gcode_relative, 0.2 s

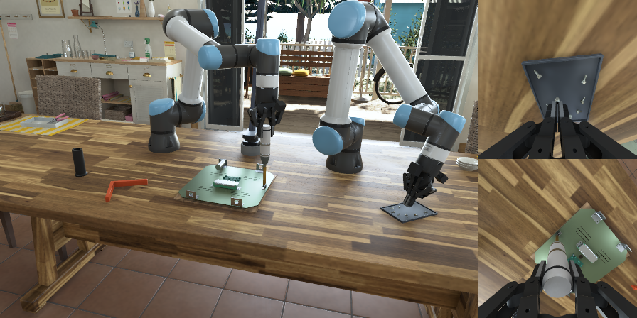R 378 135 990, 3 1 -100, 68 -73 1, 35. L 383 623 800, 18 -29 -94, 85 52 0, 2. Camera 1522 347 1338, -90 -24 -37, -26 96 1

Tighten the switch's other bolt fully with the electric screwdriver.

T1 G91 G1 X0.0 Y-0.8 Z-1.6 A0.0 B0.0 C0.0 S22.9
T2 G91 G1 X0.0 Y0.0 Z0.0 A0.0 B0.0 C0.0 S0.0
